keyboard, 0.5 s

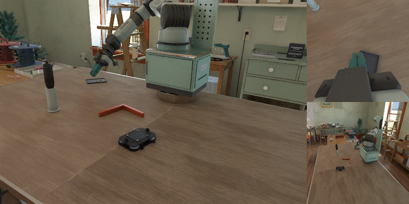R -338 356 1319, -46 73 -50, -74 0 67, 6. Camera 414, 1 37 93, 100 -3 0

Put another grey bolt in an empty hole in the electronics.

> d20 r7 s106 i9 q11 l6 x6
